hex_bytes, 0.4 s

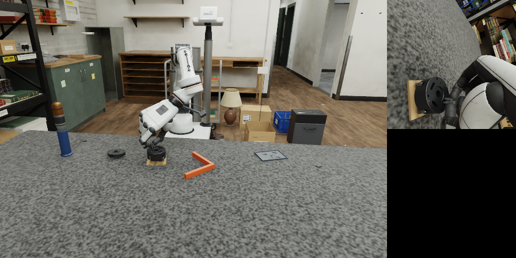R -173 430 911, -36 90 23, -63 -6 -77, 0, tips 25 51 154, 26 80 156, 9 64 89, -14 61 79, -31 60 72. Base. Camera 487, 0 36 93, 100 -1 0

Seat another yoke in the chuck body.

7F2817839800800800FFF800800800800800800800800800800800800800800800800800800
